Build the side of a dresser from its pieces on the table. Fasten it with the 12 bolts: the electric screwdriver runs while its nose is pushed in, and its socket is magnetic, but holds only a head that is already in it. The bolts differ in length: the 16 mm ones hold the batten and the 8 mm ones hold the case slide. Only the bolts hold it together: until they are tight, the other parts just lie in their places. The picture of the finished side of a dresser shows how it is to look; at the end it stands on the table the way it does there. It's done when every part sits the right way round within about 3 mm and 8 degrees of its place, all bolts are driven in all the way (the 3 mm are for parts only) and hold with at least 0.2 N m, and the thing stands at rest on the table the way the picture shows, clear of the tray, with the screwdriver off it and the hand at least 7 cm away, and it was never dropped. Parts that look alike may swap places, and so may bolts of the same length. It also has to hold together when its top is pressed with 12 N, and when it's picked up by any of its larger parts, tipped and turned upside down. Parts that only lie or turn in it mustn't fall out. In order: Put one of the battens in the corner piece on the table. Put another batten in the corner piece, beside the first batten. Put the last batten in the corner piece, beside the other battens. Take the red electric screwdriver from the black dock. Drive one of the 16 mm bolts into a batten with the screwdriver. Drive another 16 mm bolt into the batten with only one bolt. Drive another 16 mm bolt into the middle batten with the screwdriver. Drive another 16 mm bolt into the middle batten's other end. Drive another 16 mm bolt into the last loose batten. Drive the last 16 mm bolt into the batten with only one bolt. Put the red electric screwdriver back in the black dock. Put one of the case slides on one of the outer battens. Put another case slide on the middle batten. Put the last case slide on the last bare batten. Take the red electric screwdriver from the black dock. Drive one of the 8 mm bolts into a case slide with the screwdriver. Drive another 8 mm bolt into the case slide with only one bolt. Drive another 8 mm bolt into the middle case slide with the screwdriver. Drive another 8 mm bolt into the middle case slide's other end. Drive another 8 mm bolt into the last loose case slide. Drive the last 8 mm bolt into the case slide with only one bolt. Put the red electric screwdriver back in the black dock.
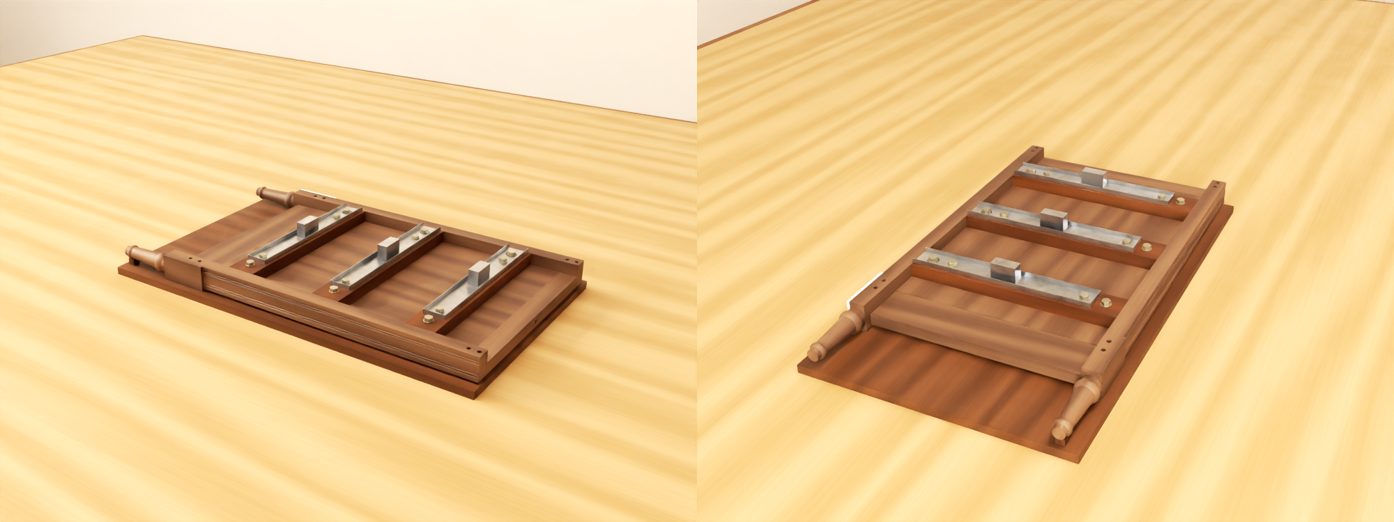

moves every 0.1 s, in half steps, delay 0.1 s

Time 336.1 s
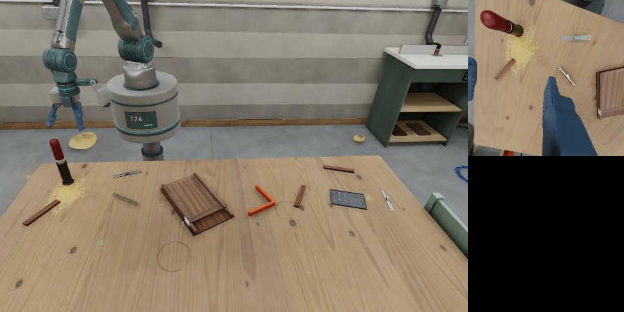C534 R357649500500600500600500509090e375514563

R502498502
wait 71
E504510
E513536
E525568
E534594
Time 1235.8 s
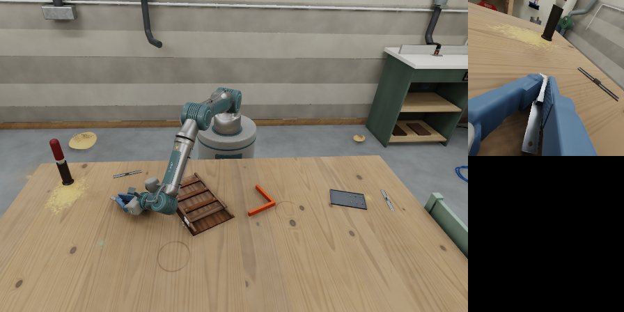C534 R386720487417532545544490589007e465646532

R500482502
R500480502
R500484502
R501490504
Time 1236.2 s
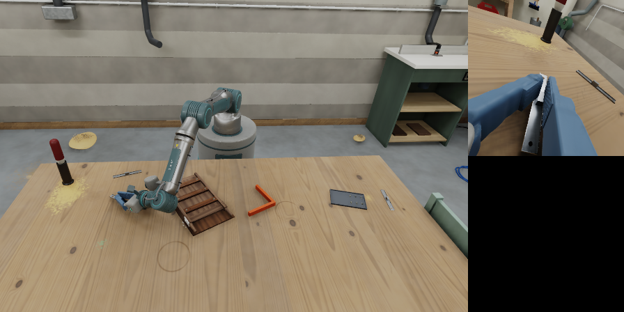C534 R385718487416532545544490589007e465645533

hold
hold
R502496502
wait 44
R504490501
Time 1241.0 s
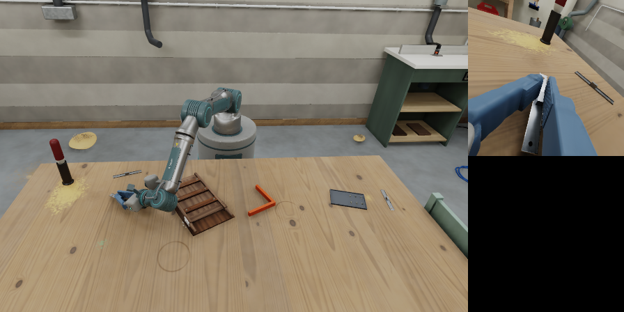C534 R385717487417531545544490589007e465644533

R509474503500498500500
R520460501500492500500
R540450494500482500500
R561448488500472500500
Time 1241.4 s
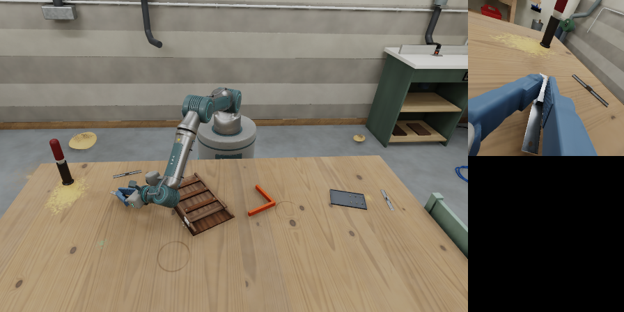C534 R388712486415531542541490591007e466639534

R581452487498466502500
R596460487500462500500
R604470486500462500500
R606476487500464500500
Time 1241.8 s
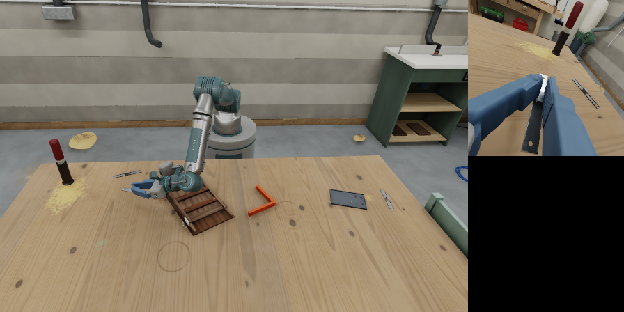C534 R406703483407531518516490598007e478620539

R608486486500464500500
R609490485500464500500
R611494487500464500500
R613500486500464500500
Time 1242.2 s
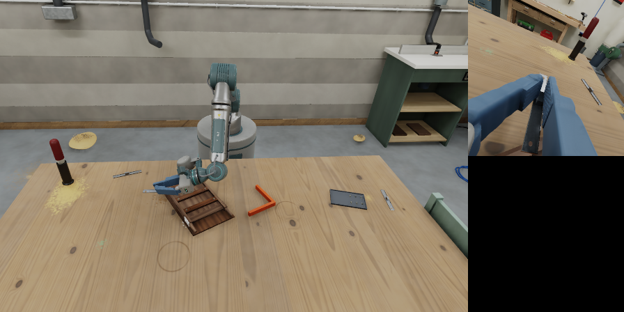C534 R428701480405530493489490599007e491609545

R614506488500464500500
R610512488500464500500
R600516489500464500500
R586522490500466500500
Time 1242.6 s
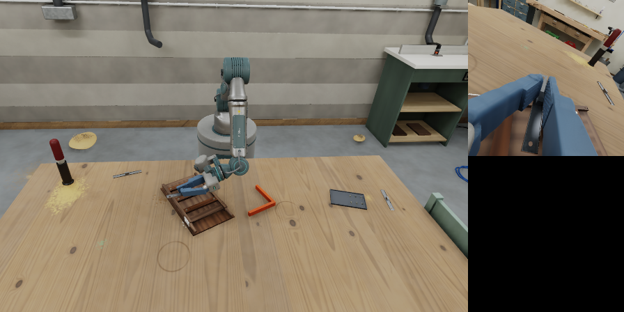C534 R454703477411530465460490591007e505603550

R566522491500472500500
R547522493500478500500
R529522496500486500500
R514520498
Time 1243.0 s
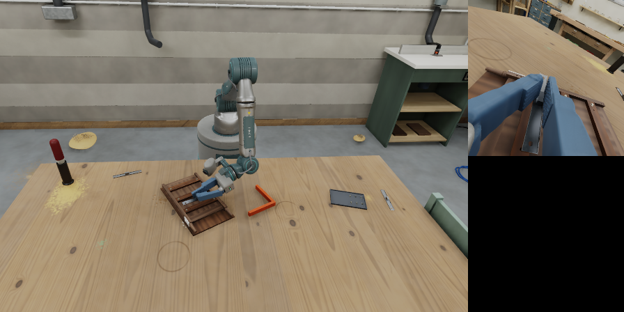C534 R465708475418530451446490584007e510605550

R506510501
hold
hold
R498498501
hold
